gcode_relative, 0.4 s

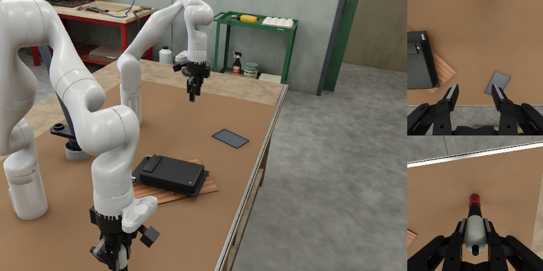R 527 -541 219, 0 -1 -100, -14 -99 1, 30. L 401 259 249, 0 0 -100, 0 100 0, 60. Camera 830 -972 829, -25 82 -51, 94 33 6

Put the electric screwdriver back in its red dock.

T1 G91 G1 X0.1 Y-0.1 Z-5.1 A0.0 B0.0 C0.0 S20.6
